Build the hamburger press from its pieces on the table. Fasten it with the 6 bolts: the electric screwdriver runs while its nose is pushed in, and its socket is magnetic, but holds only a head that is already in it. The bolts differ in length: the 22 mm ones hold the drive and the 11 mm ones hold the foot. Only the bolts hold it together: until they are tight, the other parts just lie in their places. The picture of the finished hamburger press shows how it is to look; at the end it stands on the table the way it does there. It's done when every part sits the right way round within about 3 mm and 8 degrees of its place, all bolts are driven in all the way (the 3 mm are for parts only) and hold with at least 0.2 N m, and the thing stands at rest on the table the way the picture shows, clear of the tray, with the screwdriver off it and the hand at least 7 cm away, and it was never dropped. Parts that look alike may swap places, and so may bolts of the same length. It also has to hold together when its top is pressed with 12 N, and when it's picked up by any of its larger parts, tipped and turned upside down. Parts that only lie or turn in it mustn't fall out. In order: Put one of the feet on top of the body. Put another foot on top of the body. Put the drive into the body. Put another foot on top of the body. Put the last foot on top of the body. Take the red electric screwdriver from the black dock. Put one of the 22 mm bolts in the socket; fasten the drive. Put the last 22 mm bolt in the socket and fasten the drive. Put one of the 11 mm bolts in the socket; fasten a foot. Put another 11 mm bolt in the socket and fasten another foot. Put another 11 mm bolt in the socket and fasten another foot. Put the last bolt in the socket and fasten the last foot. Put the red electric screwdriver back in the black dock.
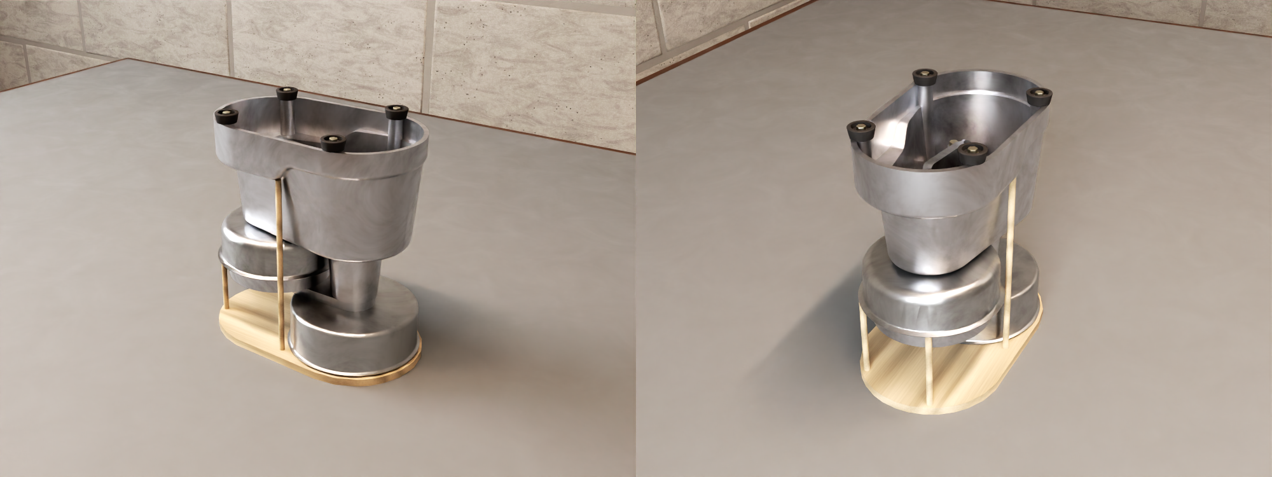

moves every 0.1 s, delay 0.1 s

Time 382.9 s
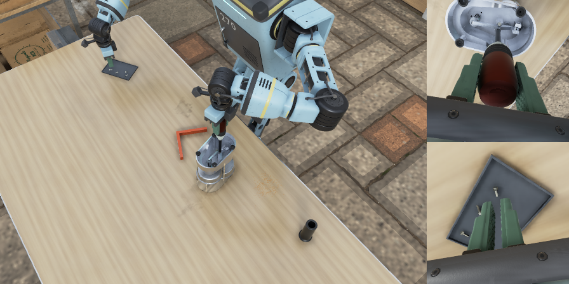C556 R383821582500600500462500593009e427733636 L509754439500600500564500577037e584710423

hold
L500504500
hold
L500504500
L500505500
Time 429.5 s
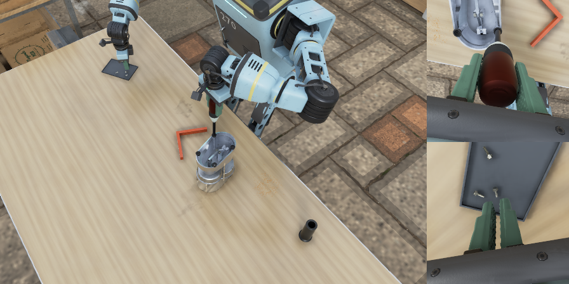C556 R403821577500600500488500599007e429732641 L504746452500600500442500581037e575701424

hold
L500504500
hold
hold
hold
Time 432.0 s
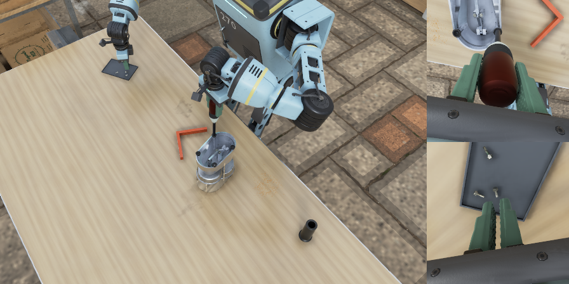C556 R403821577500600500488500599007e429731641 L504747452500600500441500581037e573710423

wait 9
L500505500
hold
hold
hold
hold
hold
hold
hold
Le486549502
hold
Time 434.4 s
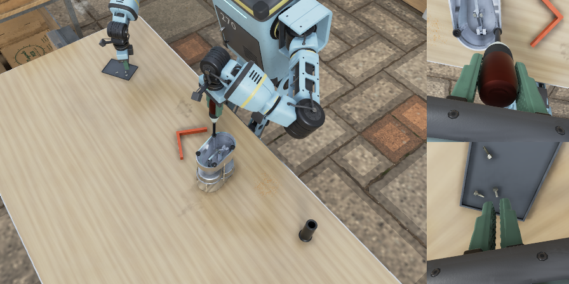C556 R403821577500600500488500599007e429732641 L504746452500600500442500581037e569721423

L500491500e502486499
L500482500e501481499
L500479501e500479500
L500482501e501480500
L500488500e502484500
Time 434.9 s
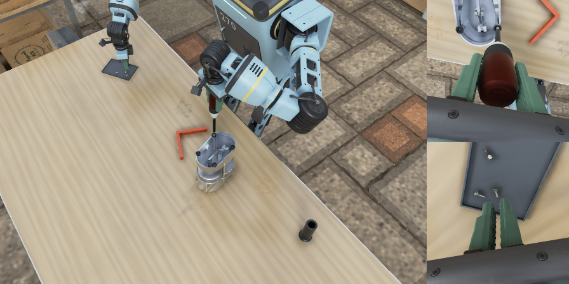C556 R403821577500600500488500599007e429732641 L504738453500600500442500581037e570711423

L500495499
Le502494500
L500499500
hold
hold
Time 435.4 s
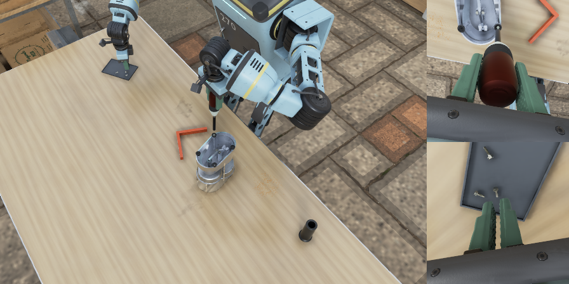C556 R403821577500600500488500599007e429732641 L504737452500600500442500581037e570708423

hold
hold
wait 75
R500506500500501500500e499499497
R500513499500502500500
R500516499500503500500
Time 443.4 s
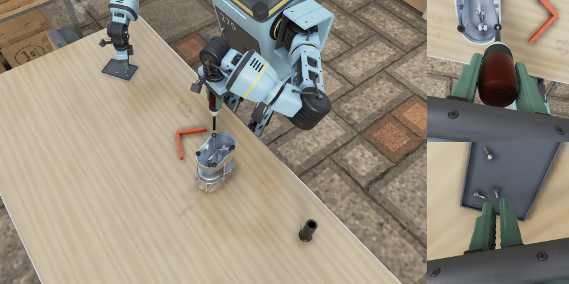C556 R403823577500600500489500599007e428732640 L504737452500600500442500581037e571708423

R501515501
R500510501
R500505500
R500502500
hold
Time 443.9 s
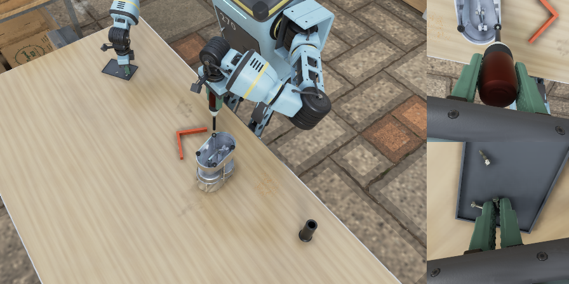C556 R403828577500600500491500600007e428735639 L504737452500600500442500581037e570708423

R500501500499500500497
hold
R500501500500500500500
R500501500500500500497
hold
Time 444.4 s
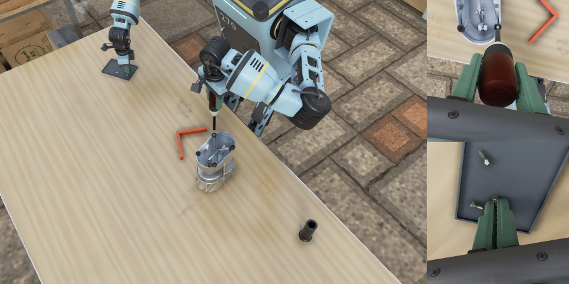C556 R403829577500600500491500600002e428735639 L504737452500600500442500581037e570708423

R500501499500500500500
hold
hold
hold
hold
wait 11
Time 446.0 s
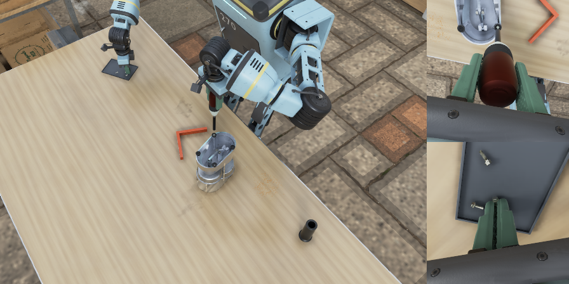C556 R403829577500600500491500600001e428735639 L504737452500600500442500581037e570708423

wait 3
R500495500 L495498503
R500486500 L488498507e488491502
R501473499499499500500 L476498513e478481504
R502460496498497499500 L464497519e465480508
R509461485495490496500 L457497523
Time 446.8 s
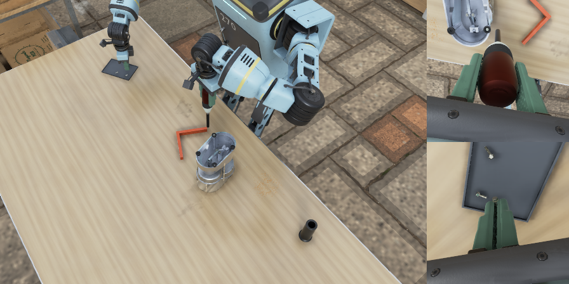C556 R404817576500600498489502599001e429730642 L494737458500600500442500581037e560703425

R518470468489481493500 L454495524
R527484458485474492500 L454499523
R528487451482471493500 L454497524e454492520
R528488451480472494500e495506486 L455497524
R529488451478472496500 L456497523
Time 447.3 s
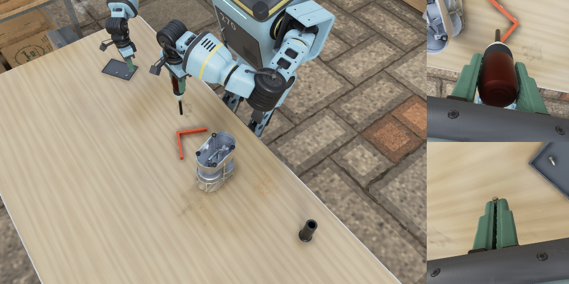C556 R417807553519595474448532579001e427730638 L469736471501600500442500581037e535699436

R527487452476473498500 L462496519
R528490453476474499500 L471499514
R528488453475475501500 L482499509
R529487452474476503500 L491498504
R527486452472477504500
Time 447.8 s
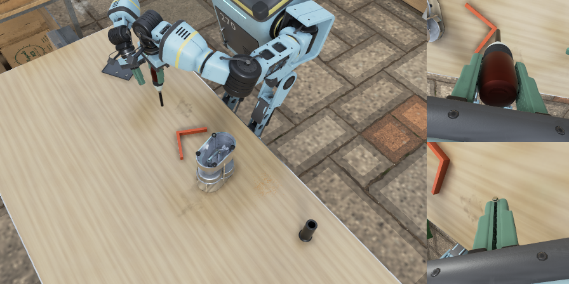C556 R431800527537577448420555524001e426738629 L455735479500600500442500581037e523697445

R527486452471479505500e503522477 L500499500
R526486452471481507500
R526485453470483508500
R527486454469484509500
R527486454468486510500
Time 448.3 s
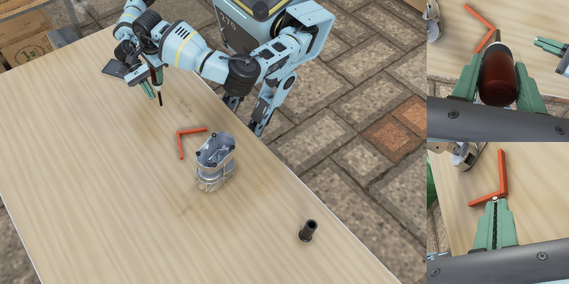C556 R446791500551548429415540465001e430753615 L455735479500600500442500581037e522697445

R526486456468488510500
R524487459470491510500
R519485467475494508500
R513480479484497506500
R506480490492499504500
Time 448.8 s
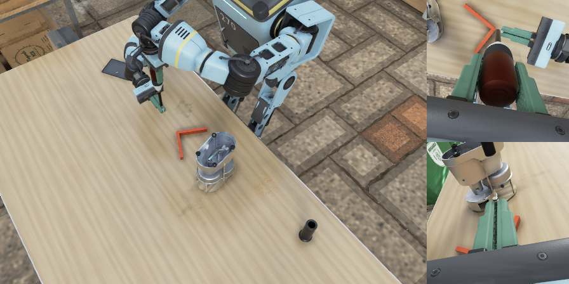C556 R457783481558520421419503442001e439767600 L455735478500600500442500581037e523697445

R502484496
R500491500
hold
hold
hold
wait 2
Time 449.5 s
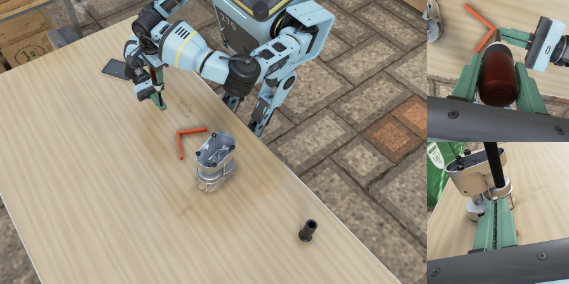C556 R457778480557519420419500441001e438766600 L455735479500600500442500581037e523697445

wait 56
L502502502
L504506504
L504507504
L503506502
L502504501
L501502501500501500500
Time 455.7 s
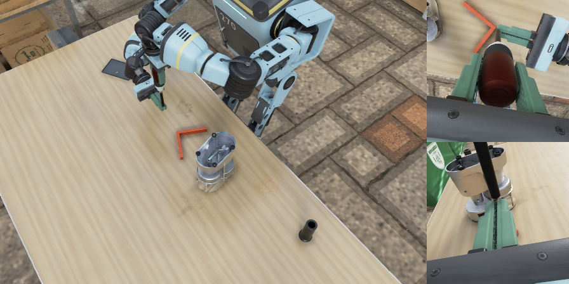C556 R457778480557519420419500441001e438766600 L457738480500600500442500581037e523699444

L500501500500509500500
L500501500500517500500
R500498500 L500500500500525500500
R500498500499499499500 L500500500500531500500e500500500
L500500500500533500500
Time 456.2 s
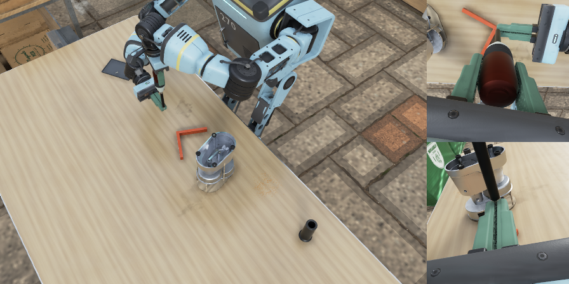C556 R457778480558519421419500441001e438766599 L457738480500600500469499595037e523700444

L500501500500533500500
L500501500500533500500
L500501500499533500500
L500500501500533500500e500500500
L500500500500532500500
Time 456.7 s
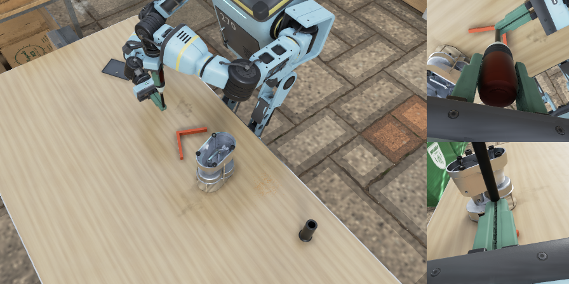C556 R457778480558518421419500441001e439766599 L457739480500600500531500595037e523701444

L500499500500526500500
L500499500500519500500
L500499500500511500500
hold
hold
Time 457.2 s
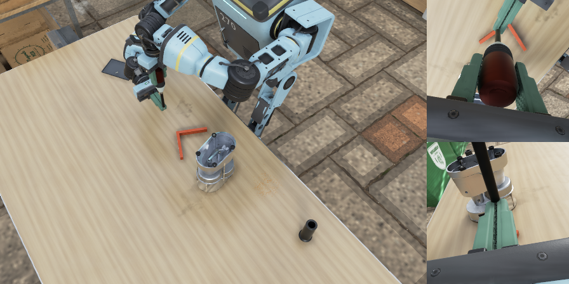C556 R457778480558518421419500441001e439766599 L457738480500600500563500578037e522702444

hold
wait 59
R500500500500500500515
R500500500500500500510
hold
hold
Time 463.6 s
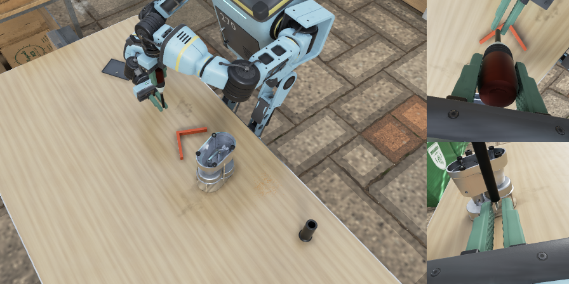C556 R457778480558518421419500441011e439766599 L457739480500600500563500578037e522702444

R498499504
R493498510
R490497514
R490496514
R493497510
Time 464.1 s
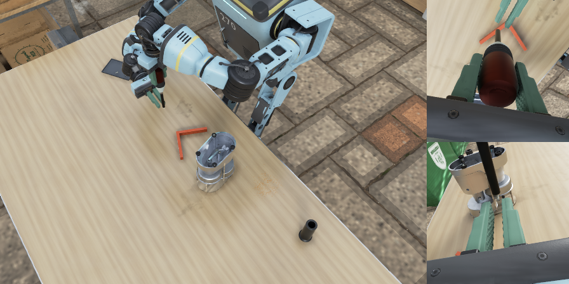C556 R453777485558518421419500441011e437766604 L457739480500600500563500577037e522702444

R497499504
hold
R500500500
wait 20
L501499499
L505499493e509493495
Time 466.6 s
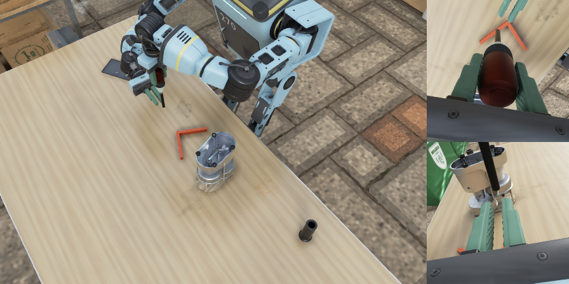C556 R453777486558518421419500441011e437765605 L457739480500600500563500577037e523702444

L511499485e517488489
L520497474
R500502501501501500503 L527499464500500500500
R496502506504501500500 L530497459e538501477
R493507514509501500494 L530498458
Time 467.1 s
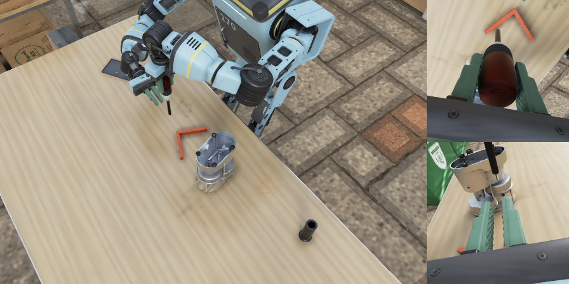C556 R452777486558519421419500441014e437765605 L465738469500600500563500577037e533700436

R485514526516503499500 L529497458
R480520536522505498500e484472527 L530497458
R476523541525507499500 L530497458
R474524543526508499500 L530498459
R474525544527509499500 L526503464
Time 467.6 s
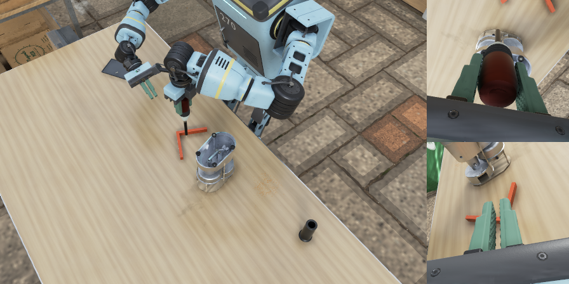C556 R443787504551546428414523454007e429751620 L482737443500600500563500577037e557703426

R474523544526510500500 L519504473e524503495
R473524544525512501500 L510506485
R473524544525513502500 L503507496
R473522544524513503500 L500505501
R473521544523514503500
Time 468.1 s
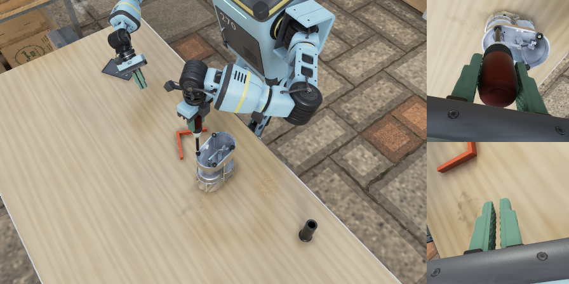C556 R428800529537577448408537489007e427740631 L489741433500600500563500577037e564704424

R473522545523516504500
R472522545522517506500 L500499500
R473523546521517507500
R473522546520517507500e500492507 L500499500
R474521544519517508500
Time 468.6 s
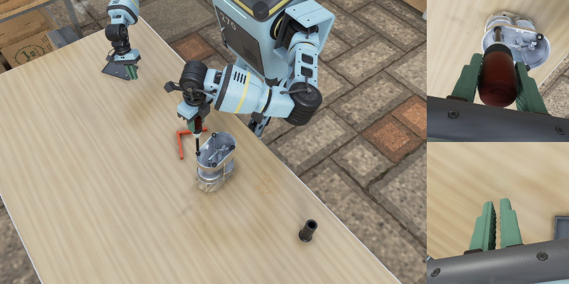C556 R414812554517596476408524532007e428735637 L489741433500600500563500577037e564705424

R475518540517517509500
R480515533513514508500
R486511525510510506500
R492506515506506504500
R496503507
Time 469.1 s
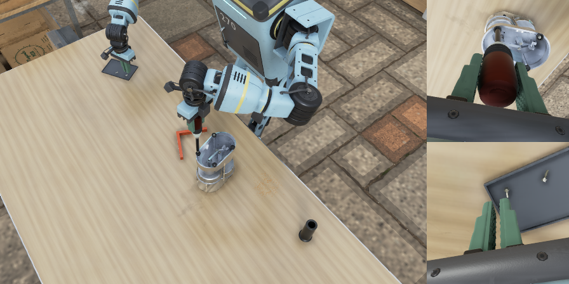C556 R403820572501600499418502558007e428735639 L489741433500600500563500577037e564704424

R498501502501500501500
hold
hold
R501500500
hold
hold
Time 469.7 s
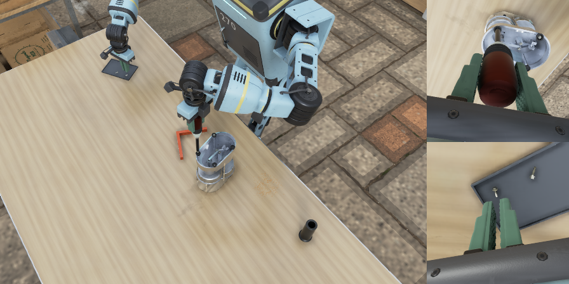C556 R403821573500600500419500559007e428735639 L489741433500600500563500577037e564704424

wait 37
L500501500
L501503499
L501504499
L500503500
L500503500
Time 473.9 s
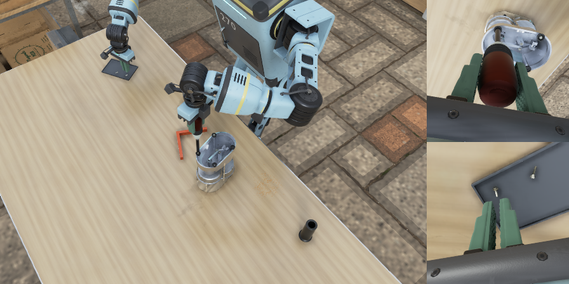C556 R403821573500600500419500559007e428735639 L489743433500600500563500577037e564705424

L500503500
L500502500
L500502500
hold
L500501501
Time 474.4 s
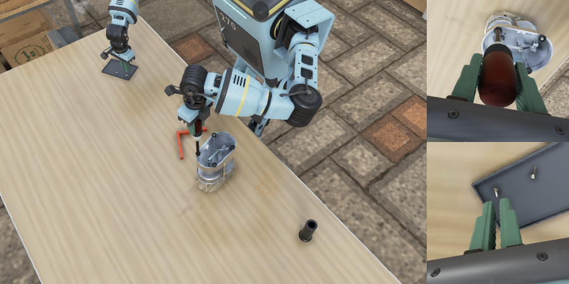C556 R403821573500600500419500559007e428735639 L489745432500600500563500577037e564706424

L500499500
L500499500
hold
hold
hold
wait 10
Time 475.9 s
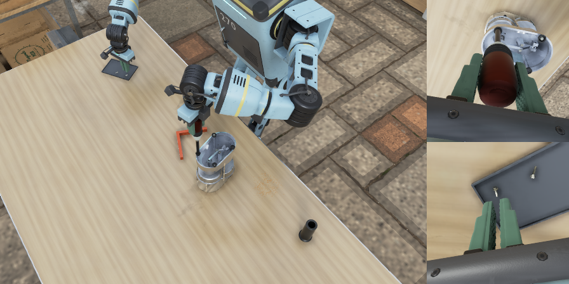C556 R403821573500600500419500559007e428735639 L489745432500600500563500577037e564706424

L500500500
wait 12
L500500500
L500502500
L500503500
L500504500
L500504500
L500504499
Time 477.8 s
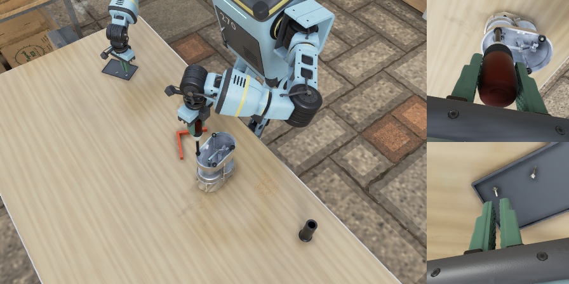C556 R403821573500600500419500559007e428735639 L489745433500600500563500577037e564706424

L500505499
hold
hold
L500504500
L500505500
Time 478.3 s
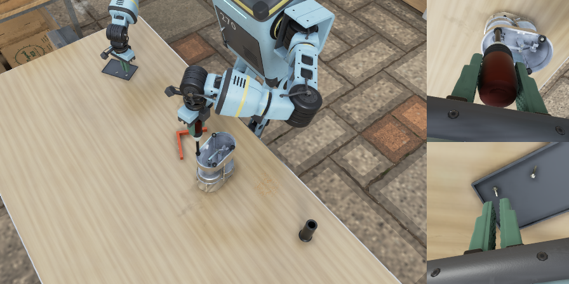C556 R403821573500600500419500558007e428735638 L489746433500600500563500577037e564707424

hold
hold
hold
L500505499
hold
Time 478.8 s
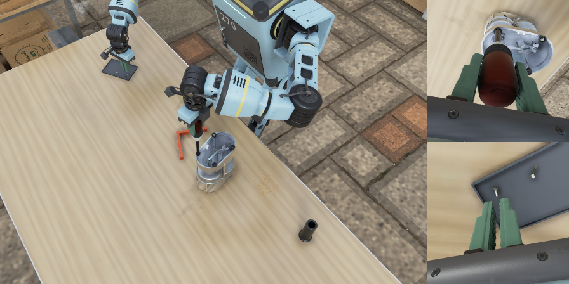C556 R403821573500600500419500558007e428735639 L489746433500600500563500577037e564707424

hold
L500505500
hold
hold
hold
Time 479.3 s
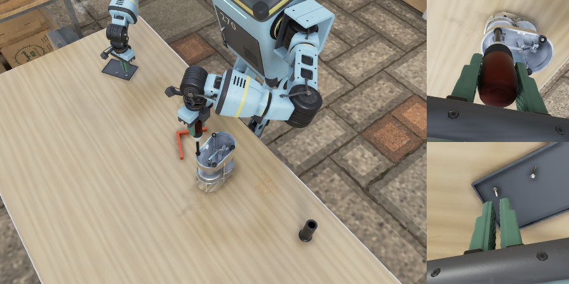C556 R403821573500600500419500558007e428735639 L489746433500600500563500577037e565707424

L500505499
hold
L500505500
L500505500
hold
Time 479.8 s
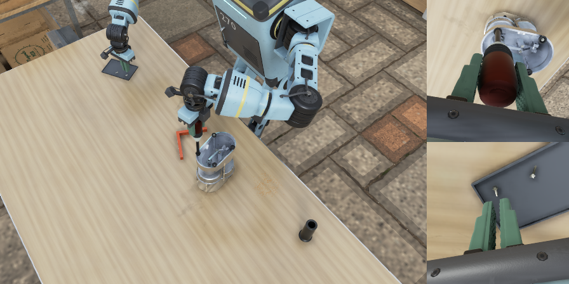C556 R403821573500600500419500559007e428735639 L489746433500600500563500577037e565707424

L500506499
hold
hold
hold
hold
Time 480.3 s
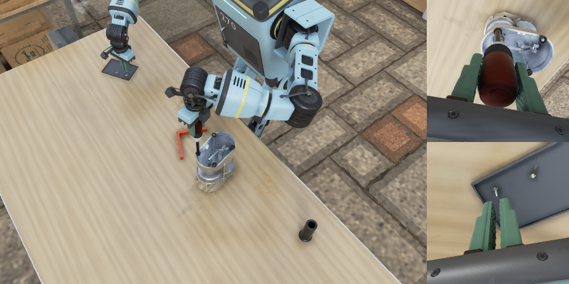C556 R403821573500600500419500559007e428735639 L489747432500600500563500577037e565707424

hold
L500505500
hold
hold
L500506499
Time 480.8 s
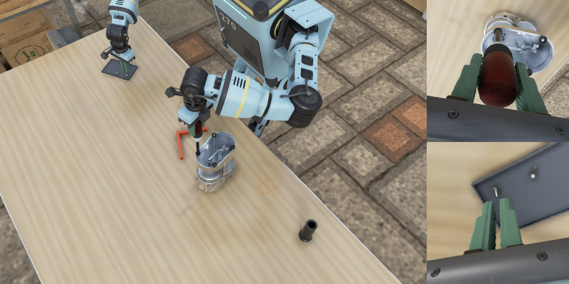C556 R403821573500600500419500558007e428735639 L489747433500600500563500577037e565707424

hold
hold
L500505500
hold
hold
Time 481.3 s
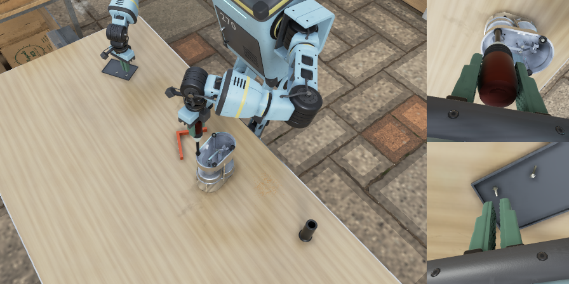C556 R403821573500600500419500559007e428735639 L489747433500600500563500578037e565707424

hold
hold
hold
hold
Le479573506
hold
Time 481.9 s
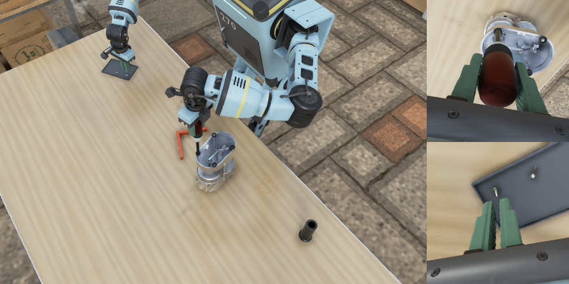C556 R403821573500600500419500559007e428735638 L489746433500600499564501577037e563711424

hold
hold
L501504498
L500502500e503496499
L500499500
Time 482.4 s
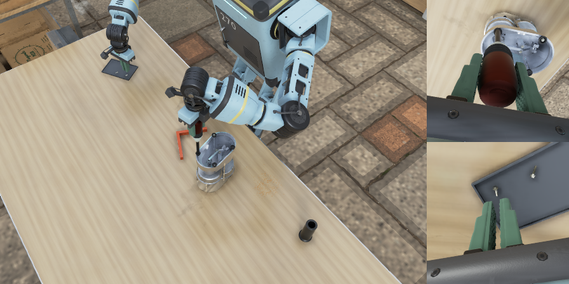C556 R403821573500600500419500558007e428734638 L490747433499600500563500577037e559725425

L500496500e502492498
L500491500e502487498
L500482500e501481499
L500477500e501478499
L500482500e501480499
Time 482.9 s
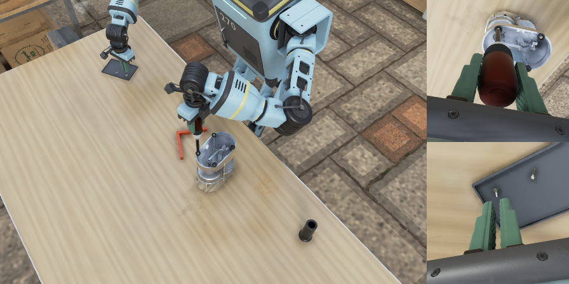C556 R402821573500600500419500559007e428734639 L489740432500600500563500577037e560716424

L500489500
Le503490500
hold
L500499500
hold
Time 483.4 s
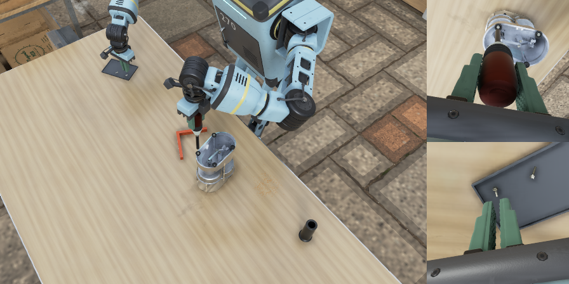C556 R403821573500600500419500559007e428735639 L490737432500600500563500577037e560712424

hold
hold
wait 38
R500502500500498500503
R500508500500494500500
R500514500500491500500
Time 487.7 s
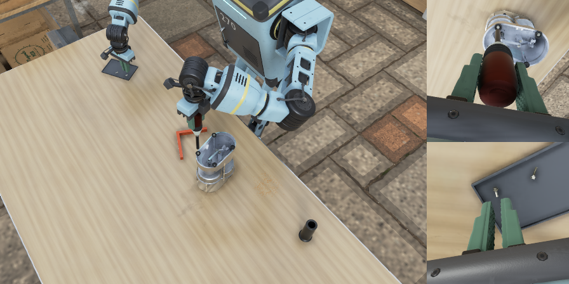C556 R403823573500600500417500555010e428735638 L489737432500600500563500577037e560712424

R500515500499492500500
R500513501499495500500
R500509501500498500500
R500505500
hold
